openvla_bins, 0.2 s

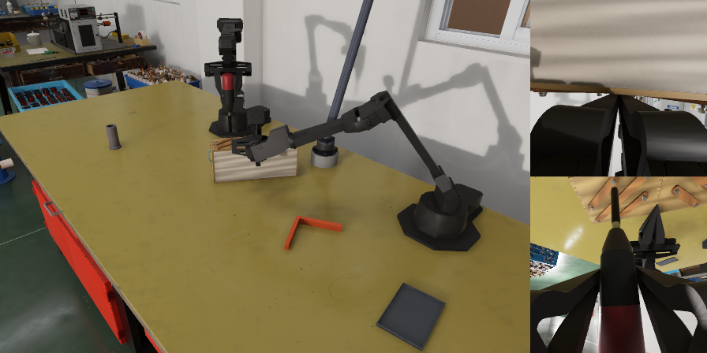R -115 -258 1202, 4 96 -29, 100 -3 6, 36. L -32 -109 1239, -7 -21 98, -100 4 -6, 0. Camera 664, 1 -86 -50

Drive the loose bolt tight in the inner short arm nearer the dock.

128 127 128 127 128 128 100 128 128 128 128 128 128 0
